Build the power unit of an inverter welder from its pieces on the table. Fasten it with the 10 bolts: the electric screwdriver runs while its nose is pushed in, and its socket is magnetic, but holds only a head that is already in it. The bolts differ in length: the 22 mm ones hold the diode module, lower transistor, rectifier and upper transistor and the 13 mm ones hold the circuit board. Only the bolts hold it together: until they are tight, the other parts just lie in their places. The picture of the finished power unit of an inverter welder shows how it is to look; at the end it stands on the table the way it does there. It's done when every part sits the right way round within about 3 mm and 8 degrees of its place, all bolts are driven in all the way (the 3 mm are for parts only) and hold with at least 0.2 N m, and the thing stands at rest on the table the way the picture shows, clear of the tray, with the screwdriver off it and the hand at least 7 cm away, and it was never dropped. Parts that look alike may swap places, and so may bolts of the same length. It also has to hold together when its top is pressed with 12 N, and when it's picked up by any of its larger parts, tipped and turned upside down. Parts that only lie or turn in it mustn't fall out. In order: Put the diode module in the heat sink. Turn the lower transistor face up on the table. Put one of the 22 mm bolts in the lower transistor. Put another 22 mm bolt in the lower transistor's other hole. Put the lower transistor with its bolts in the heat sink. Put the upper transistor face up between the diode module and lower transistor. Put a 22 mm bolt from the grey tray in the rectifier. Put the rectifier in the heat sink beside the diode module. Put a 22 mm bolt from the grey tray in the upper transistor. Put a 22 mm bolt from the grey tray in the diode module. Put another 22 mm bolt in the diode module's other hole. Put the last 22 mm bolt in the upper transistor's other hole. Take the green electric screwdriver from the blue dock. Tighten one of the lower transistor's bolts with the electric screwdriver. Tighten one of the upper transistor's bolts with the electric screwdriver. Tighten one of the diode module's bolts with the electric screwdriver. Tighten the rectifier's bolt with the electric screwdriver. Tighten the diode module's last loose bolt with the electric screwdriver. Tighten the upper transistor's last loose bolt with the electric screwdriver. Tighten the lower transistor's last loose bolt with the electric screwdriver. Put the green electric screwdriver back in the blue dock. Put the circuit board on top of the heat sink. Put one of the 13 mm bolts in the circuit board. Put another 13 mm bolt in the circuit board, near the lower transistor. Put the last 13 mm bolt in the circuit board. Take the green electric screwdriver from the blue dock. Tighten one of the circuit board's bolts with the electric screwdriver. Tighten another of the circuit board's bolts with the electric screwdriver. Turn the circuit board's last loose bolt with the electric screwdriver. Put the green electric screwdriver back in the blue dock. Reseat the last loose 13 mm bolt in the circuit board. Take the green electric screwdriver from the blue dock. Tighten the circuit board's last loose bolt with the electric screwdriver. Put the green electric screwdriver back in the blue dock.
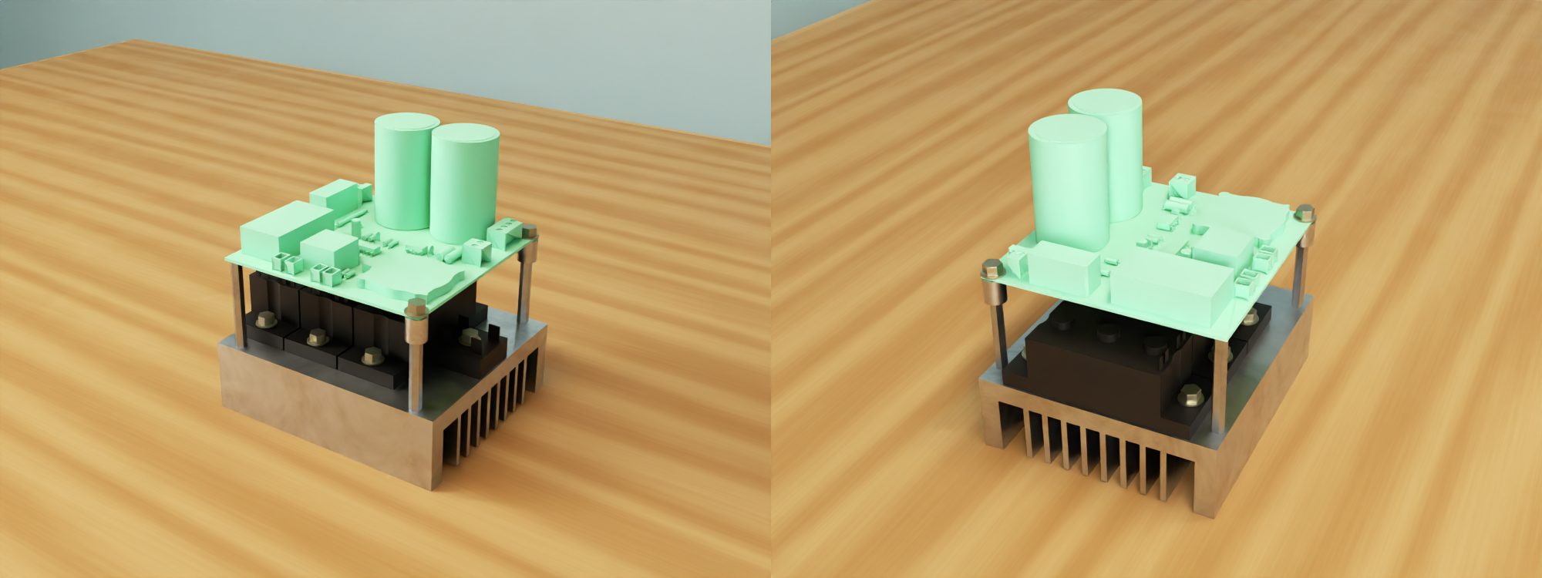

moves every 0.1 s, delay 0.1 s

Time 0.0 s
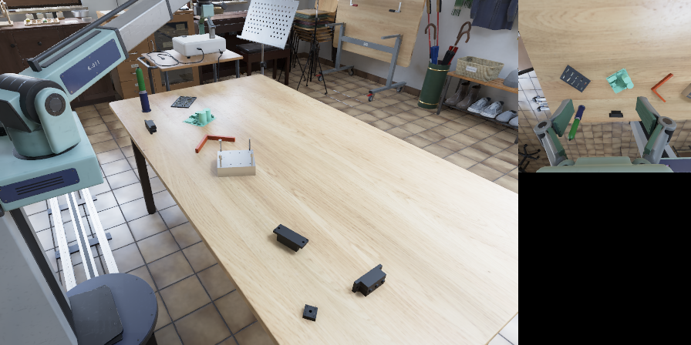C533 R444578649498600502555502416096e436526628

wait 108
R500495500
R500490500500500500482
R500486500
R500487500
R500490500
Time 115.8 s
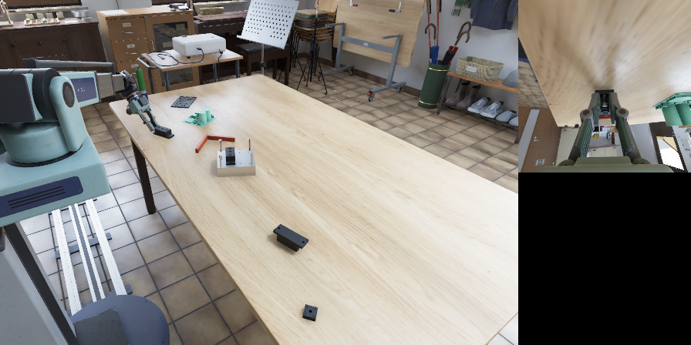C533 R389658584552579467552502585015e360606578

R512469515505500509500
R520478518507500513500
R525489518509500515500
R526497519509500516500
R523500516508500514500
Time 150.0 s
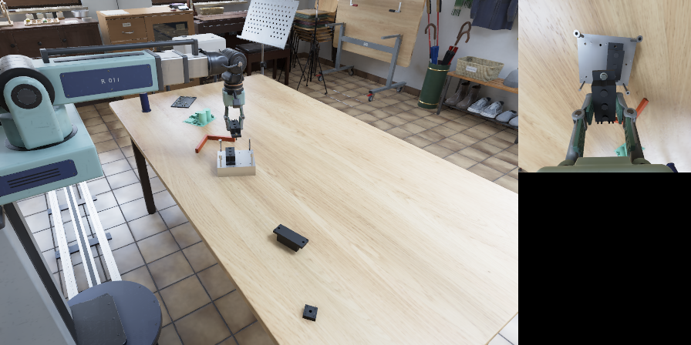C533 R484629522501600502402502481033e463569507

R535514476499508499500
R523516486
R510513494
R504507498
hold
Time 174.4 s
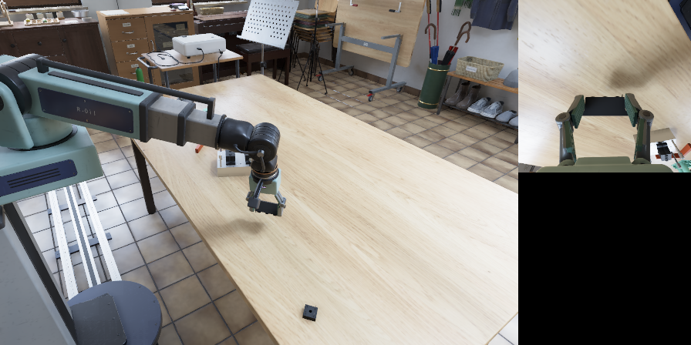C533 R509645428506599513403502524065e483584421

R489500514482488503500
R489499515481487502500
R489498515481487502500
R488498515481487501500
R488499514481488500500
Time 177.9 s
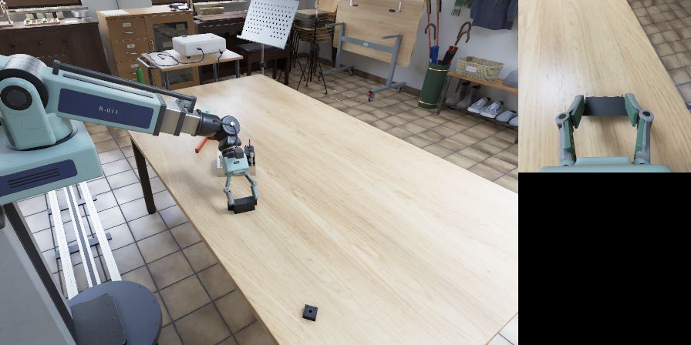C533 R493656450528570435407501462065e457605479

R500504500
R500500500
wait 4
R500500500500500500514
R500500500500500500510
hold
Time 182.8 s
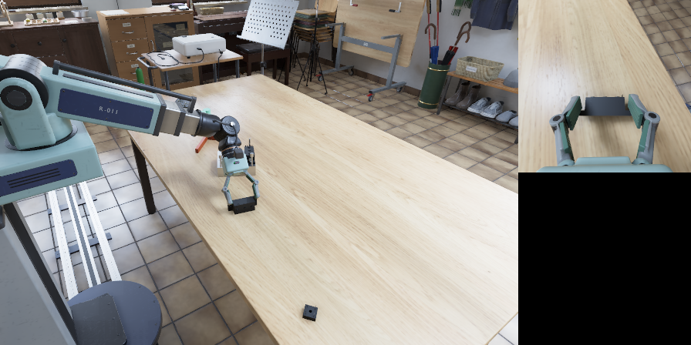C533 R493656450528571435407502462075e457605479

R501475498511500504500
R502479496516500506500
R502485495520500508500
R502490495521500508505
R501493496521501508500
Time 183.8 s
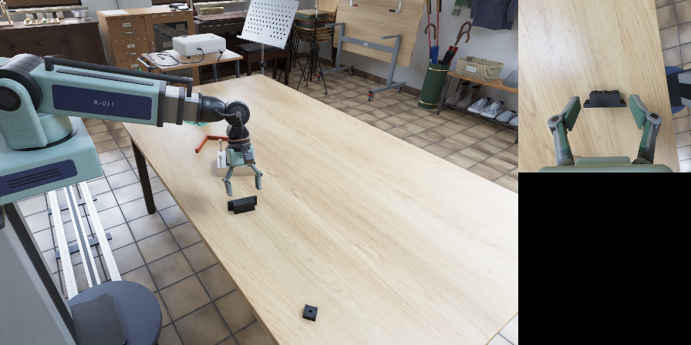C533 R493646449510597478407502464077e464585458

R501499497521501508500
R501501497521500508500
R502502497522500508500
R502501497522500508500
R501500497522501508500
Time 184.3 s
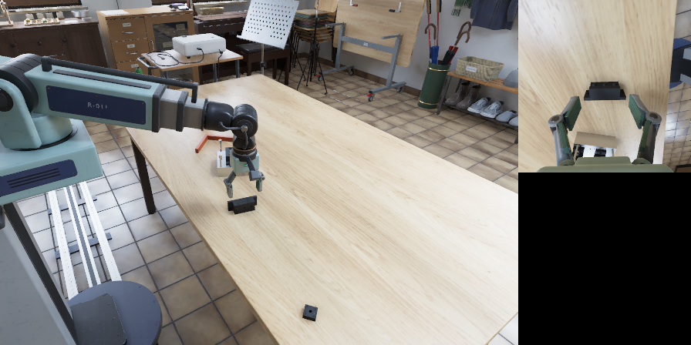C533 R493645448499600509406502465077e470583443

R501500497521501508500
R501501498521501508500
R502502498521500508500
R502503497521500508500
R501504496521500508500
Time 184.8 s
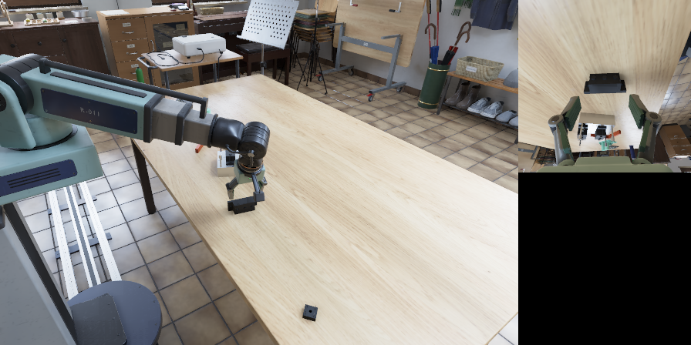C533 R494645447489591539406502467077e477587428

R502508496521500508500
R502512496519500507500
R502514497515500506500
R501514498510501504500
hold
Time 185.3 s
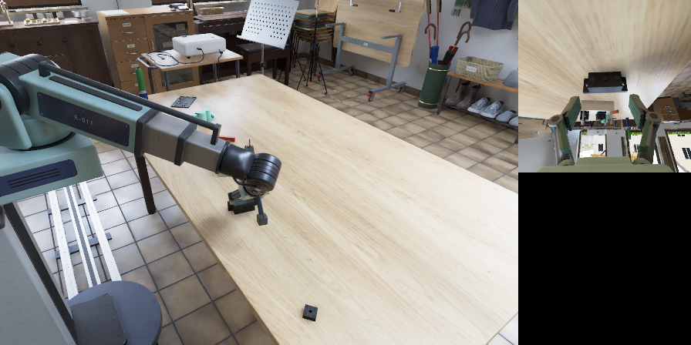C533 R495649446480576562405502468078e484597415

R500505500
hold
hold
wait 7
R500500500501500500500
R499501500504499502500
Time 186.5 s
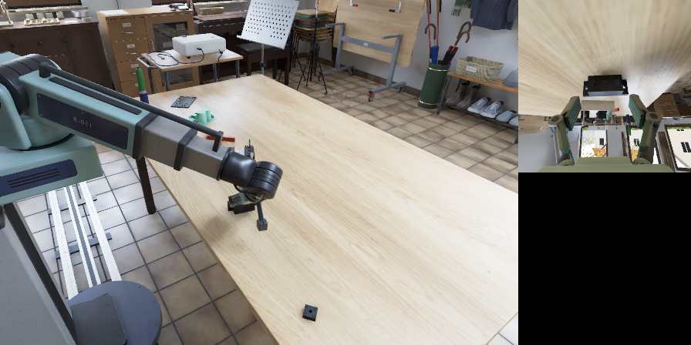C533 R495651446480574564405502468077e485601413

R499503500508499503500
R498505501511500504500
R498507502513500504500
R498509503513500505500
R499512504514500505500
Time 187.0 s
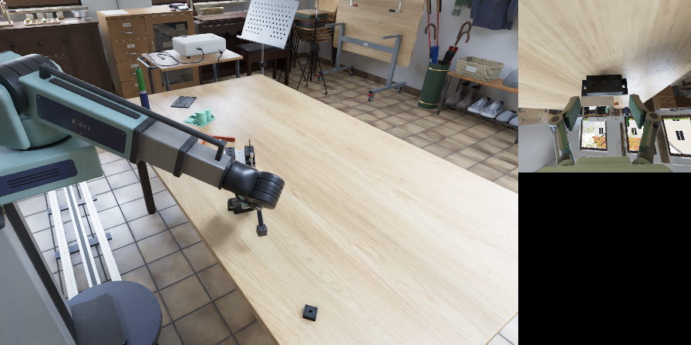C533 R494652446477566571405502468077e486606410

R498514505514500505500
R498514505513500505500
R498512504511500504500
R499509503509500504500
hold
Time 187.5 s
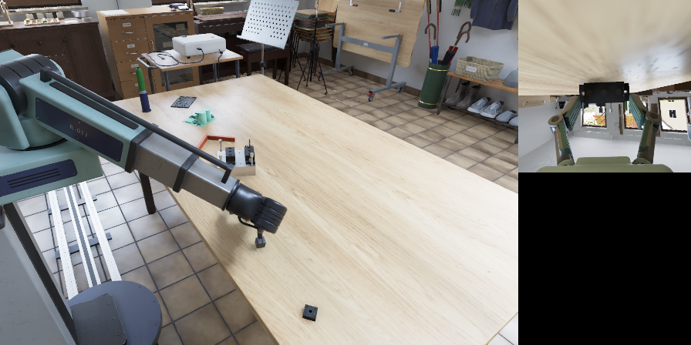C533 R493657448473550583405501468078e489619406

hold
hold
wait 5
R500501500
R500503501
R499506502
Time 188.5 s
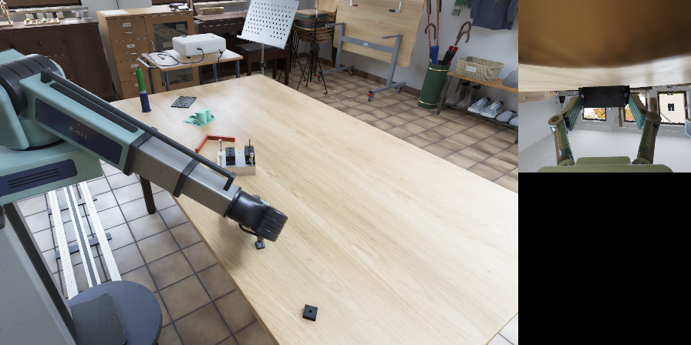C533 R493658448472545585405501468077e489622405

R499507503
R499507503
hold
R500502501500500500460
R500500500500500500460
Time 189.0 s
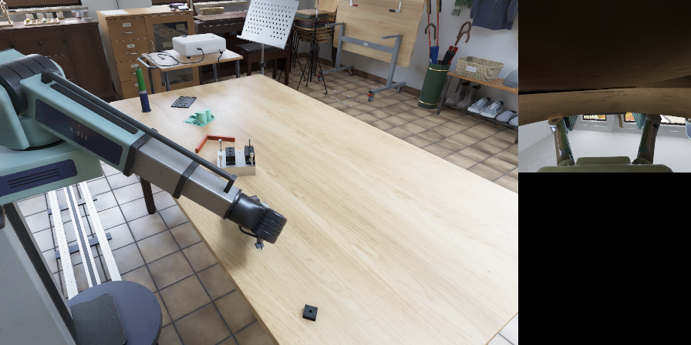C533 R493660449472545585405501468077e489624406

R500500500500500500460
R500500500500500500490
R500500500500500500490
R500500500500500500490
R500500500500500500490
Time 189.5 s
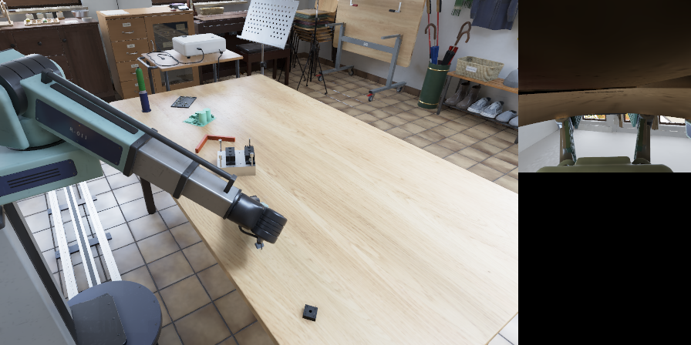C533 R493660449472545585405501468065e489624406

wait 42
R500498500
R500487501500499499500
R500476502498497499500
R499471504494493497500
R498471506490489496500
R498474508487486494500
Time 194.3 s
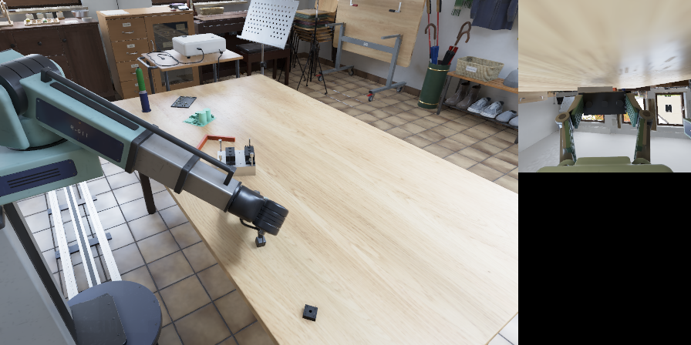C533 R493655450470547583406501465065e490618407

R498475510486484493500
R498476510486484492500
R498476511487484491500
R498477511488483490500
R499477511488483490500
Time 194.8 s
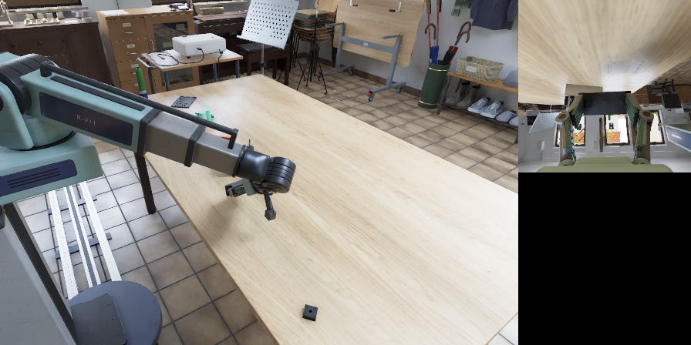C533 R492644453460566564416502445065e493600420

R499478511489483490500
R500479511489483490500
R499481511491482490500
R500483510492481490500
R499485509493481490500
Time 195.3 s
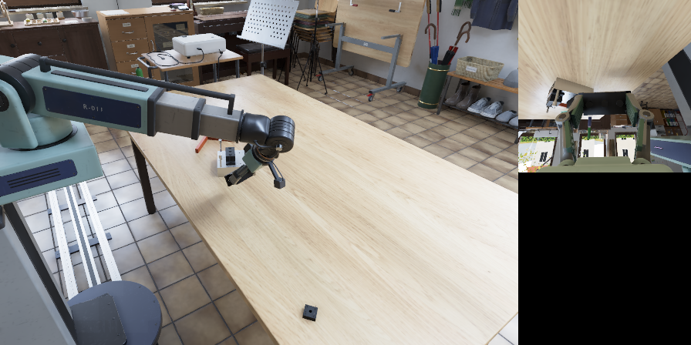C533 R491636458457581541433502426065e493585435

R499487509494480491500
R499488509495480491500
R500490509496479492500
R500491509496479492500
R500492509497479492500
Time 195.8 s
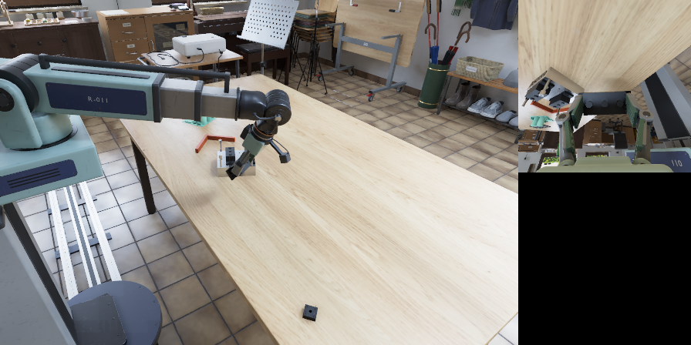C533 R491630461460589521457502410065e491576448

R499494508498478493500
R499496509499478494500
R498497509499478495500
R498498511500478495500
R499499510500477496500
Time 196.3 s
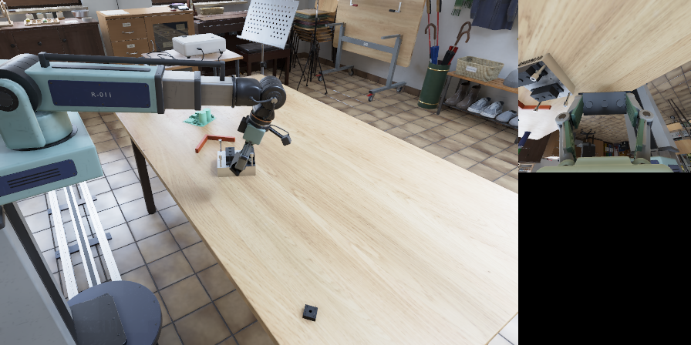C533 R491628464465593506488502401065e487572458

R500501510500477496500
R500501510500477496500
R499500510501478496500
R499499510501478496500
R499499510502478496500
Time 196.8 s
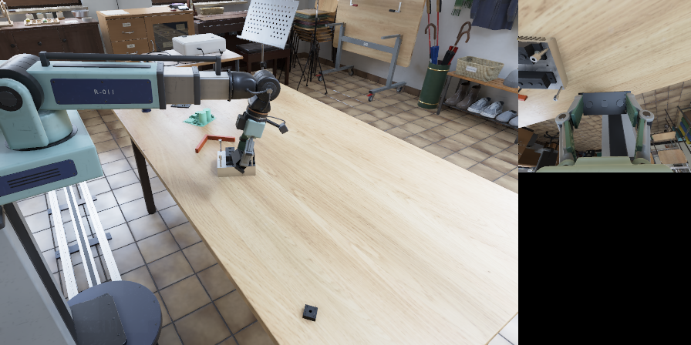C533 R490628468470595495521502402065e484572467

R500500510502477496500
R500500510502477497500
R500501510502477497500
R500501510502478497500
R499501510502478496500
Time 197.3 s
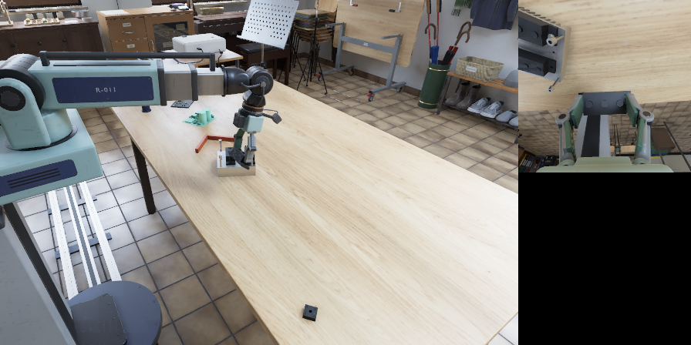C533 R491628472478597489552502415065e480571473

R499500511503478496500
R499499510503477497500
R499499510503477498500
R500499510503477498500
R500500510503478498500
